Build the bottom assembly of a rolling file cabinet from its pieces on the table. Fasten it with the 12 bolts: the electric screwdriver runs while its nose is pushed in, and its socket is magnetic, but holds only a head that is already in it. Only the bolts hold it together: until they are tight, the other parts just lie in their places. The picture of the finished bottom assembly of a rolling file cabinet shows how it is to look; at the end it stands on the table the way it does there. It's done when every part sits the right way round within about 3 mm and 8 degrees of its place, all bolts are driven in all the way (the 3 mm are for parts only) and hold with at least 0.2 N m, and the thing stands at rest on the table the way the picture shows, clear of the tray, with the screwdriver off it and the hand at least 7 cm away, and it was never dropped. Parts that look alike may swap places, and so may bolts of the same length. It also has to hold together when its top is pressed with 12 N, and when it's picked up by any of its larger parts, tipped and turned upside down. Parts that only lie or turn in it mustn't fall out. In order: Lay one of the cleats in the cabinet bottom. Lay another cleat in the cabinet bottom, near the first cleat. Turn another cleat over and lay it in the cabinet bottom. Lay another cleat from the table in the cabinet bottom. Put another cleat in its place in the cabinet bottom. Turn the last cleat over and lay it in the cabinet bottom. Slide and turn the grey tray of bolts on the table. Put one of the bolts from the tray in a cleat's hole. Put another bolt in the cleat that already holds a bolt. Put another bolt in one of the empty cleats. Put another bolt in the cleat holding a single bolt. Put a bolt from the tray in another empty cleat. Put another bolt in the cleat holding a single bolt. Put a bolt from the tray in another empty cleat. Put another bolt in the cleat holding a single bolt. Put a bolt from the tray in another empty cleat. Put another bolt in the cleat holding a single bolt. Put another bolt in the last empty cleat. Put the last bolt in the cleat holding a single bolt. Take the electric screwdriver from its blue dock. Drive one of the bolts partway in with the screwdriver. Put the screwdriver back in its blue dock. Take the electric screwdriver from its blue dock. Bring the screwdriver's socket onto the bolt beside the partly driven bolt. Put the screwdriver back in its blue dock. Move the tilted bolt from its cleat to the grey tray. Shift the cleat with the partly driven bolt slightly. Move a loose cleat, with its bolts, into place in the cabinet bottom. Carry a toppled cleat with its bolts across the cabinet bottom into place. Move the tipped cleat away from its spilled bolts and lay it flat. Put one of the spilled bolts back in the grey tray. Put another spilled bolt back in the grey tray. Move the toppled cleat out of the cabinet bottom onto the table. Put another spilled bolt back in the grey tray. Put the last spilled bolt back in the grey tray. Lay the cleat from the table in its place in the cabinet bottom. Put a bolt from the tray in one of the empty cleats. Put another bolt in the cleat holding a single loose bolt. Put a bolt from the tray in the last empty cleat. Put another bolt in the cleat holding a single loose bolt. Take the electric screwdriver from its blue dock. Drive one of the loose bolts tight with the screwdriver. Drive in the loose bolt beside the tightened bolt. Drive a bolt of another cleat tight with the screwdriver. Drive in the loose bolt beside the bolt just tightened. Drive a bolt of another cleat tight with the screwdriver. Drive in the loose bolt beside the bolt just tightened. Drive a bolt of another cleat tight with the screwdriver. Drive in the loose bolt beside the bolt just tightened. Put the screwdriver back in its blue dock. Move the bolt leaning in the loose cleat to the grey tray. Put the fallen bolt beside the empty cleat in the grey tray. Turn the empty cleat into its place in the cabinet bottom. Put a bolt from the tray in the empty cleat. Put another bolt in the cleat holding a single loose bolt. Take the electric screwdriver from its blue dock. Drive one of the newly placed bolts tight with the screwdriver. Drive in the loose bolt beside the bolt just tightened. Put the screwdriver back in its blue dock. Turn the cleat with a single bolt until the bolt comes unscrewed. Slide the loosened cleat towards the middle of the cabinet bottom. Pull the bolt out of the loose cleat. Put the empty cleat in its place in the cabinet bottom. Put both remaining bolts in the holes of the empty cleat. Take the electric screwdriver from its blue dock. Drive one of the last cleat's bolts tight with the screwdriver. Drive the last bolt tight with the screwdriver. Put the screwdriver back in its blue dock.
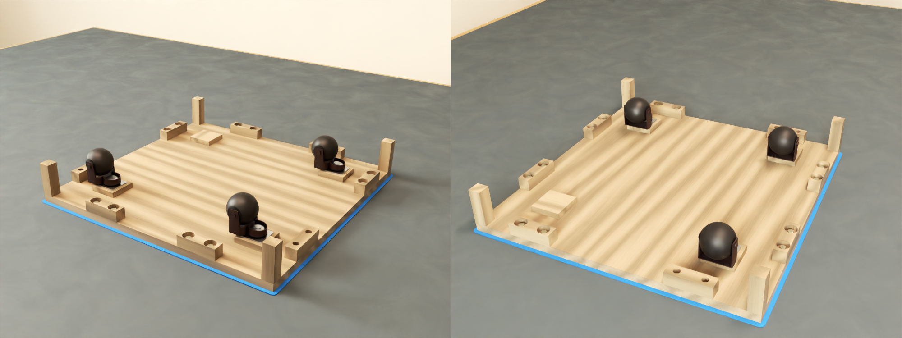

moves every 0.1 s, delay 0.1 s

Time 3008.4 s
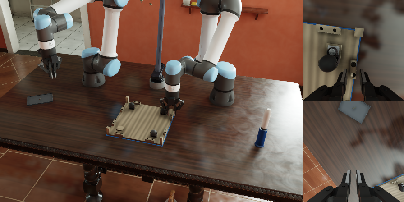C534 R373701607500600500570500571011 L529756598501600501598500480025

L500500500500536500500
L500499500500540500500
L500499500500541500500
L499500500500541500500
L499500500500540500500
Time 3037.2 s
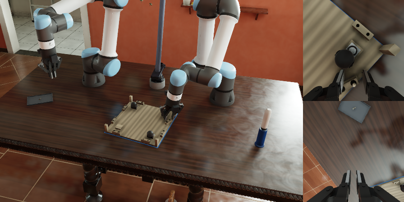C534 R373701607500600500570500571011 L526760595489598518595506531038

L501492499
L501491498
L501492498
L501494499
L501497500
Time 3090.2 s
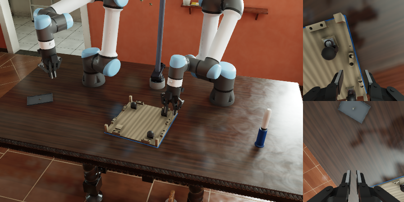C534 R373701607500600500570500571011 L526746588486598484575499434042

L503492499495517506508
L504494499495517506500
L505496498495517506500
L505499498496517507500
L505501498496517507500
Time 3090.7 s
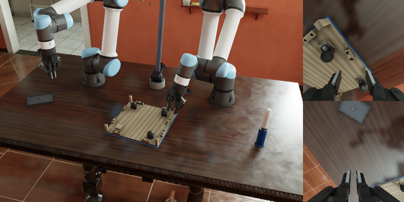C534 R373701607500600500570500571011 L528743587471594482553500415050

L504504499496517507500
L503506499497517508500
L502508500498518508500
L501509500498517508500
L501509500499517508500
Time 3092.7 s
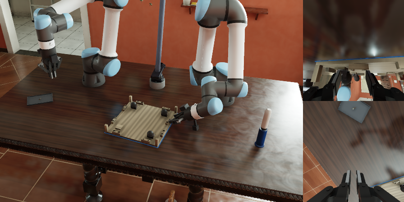C534 R373701607500600500570500571011 L531758588437562547442501419050

hold
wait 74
L500499500500498500500
L500498500499496498500
L499497500498493497500
L498496500497490495500
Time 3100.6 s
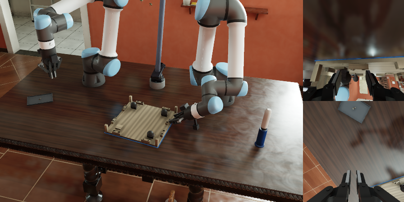C534 R373701607500600500570500571011 L531757588436563543445502416050

L498495499496486494500
L499494499496484493500
L499494499497484492500
L498494499497484492500
L498494500497483492500
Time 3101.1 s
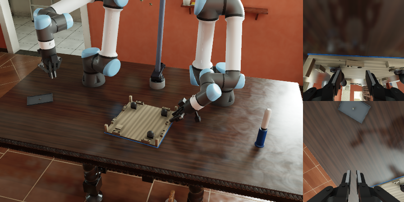C534 R373701607500600500570500571011 L530754587437575520472502404050

L498494500498483491500
L499494499498484491500
L499494499499484491500
L499494500500483491500
L499494500500483492476
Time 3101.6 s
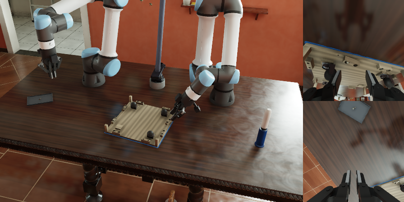C534 R373701607500600500570500571011 L529751587448585499504502400050

L498494500500484492500
L498495500501484491500
L497497500502483491500
L496499501503483492500
L495500501503484492500
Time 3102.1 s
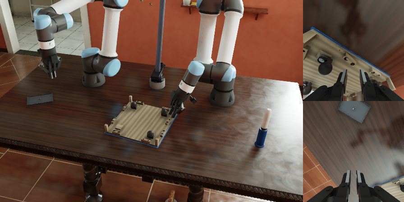C534 R373701607500600500570500571011 L528749587464592488534501406026

L495501501503484492500
L496503502504484492500
L497505502505484492500
L498505501505484493500
L498506501505484493500
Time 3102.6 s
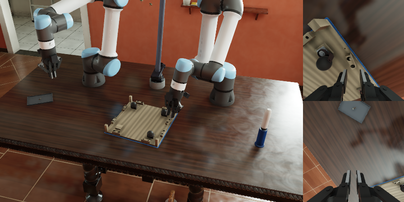C534 R373701607500600500570500571011 L526751587482597487561501421026

L498507501506484493500
L498507501506484494500
L499506501506484494500
L499506502506484495500
L499505501506487496500
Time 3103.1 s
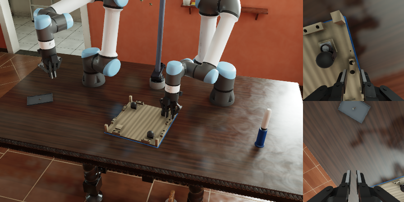C534 R373701607500600500570500571011 L525754588497600494582500443026

L499504500505490497500
L499502500504493498500
L499501501502495499500
hold
hold
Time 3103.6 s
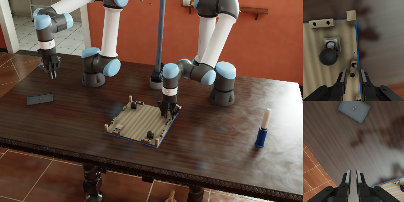C534 R373701607500600500570500571011 L525756588500600500589499454026

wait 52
L500501500500502500497
L500503500500504500500
L500506500500506500500
L500509500500506500500
L500510500500504500500
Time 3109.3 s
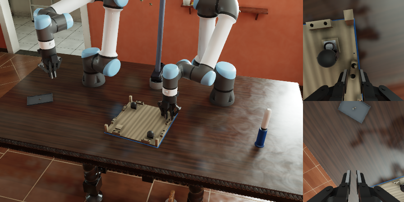C534 R373701607500600500570500571011 L525757588501600500585500448023

L500509500
L500505500
hold
hold
hold
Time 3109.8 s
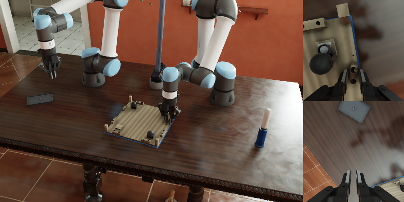C534 R373701607500600500570500571011 L525760589500600500584500446023

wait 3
L500500500500500500497
L500500500500498500500
L499500500500495500500
L499500500501494500500
L500500500501494500500
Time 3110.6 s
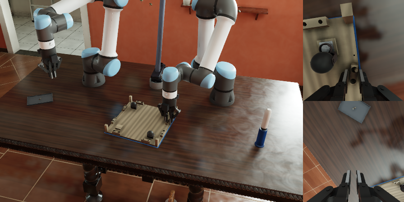C534 R373701607500600500570500571011 L525760589501600500587500451020

L501500500500493500500
L500500500499493500500
L500500500500493500500
L500500500500494500500
L500500500500494500500
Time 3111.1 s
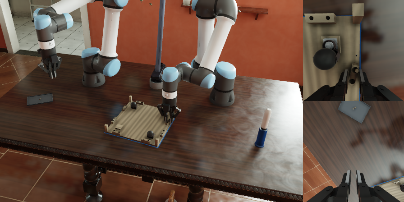C534 R373701607500600500570500571011 L525761589501600500593500462020

L500500500500493500500
L500500500500493500500
L500499500500494500500
L500499500500494500500
L500500500500493500500
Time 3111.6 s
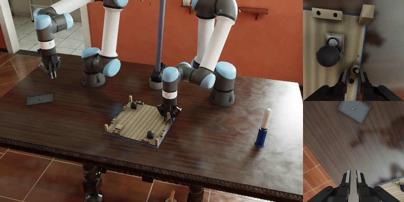C534 R373701607500600500570500571011 L525760589501600500596499473022

L499500500500493500500
L499500500500493500496
L499500500500493500500
L499500500500492501500
L499500500500492501500
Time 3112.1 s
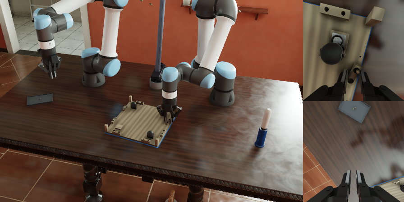C534 R373701607500600500570500571011 L525761588501600500599499484025

L500499500500492500500
L499499500500491500500
L499500501500490500500
L499500501500490500500
L499500500500490501500
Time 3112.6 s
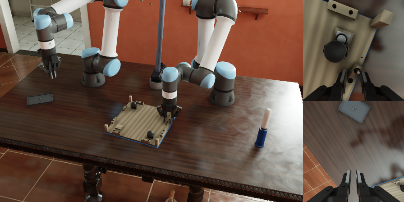C534 R373701607500600500570500571011 L525761589501600500600499495028

L499500500500489501500
L499500500500489500500
L499500500500491500500
L498500500500492501500
hold
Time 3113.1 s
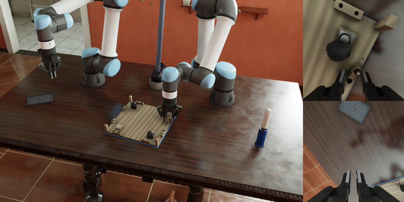C534 R373701607500600500570500571011 L525761589501600501600499502030

hold
hold
hold
hold
hold
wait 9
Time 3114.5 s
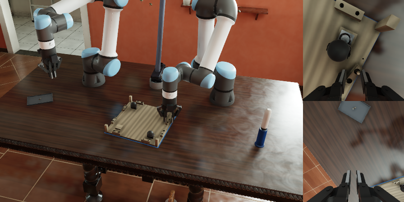C534 R373701607500600500570500571011 L525761589501600501600499503030

hold
hold
hold
hold
hold
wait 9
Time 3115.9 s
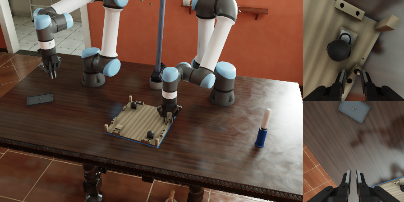C534 R373701607500600500570500571011 L525761589501600501600499503030

L498500499
hold
hold
hold
hold
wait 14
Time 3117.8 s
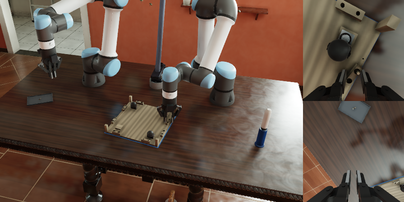C534 R373701607500600500570500571011 L525761589501600501600499504030

hold
hold
hold
hold
hold
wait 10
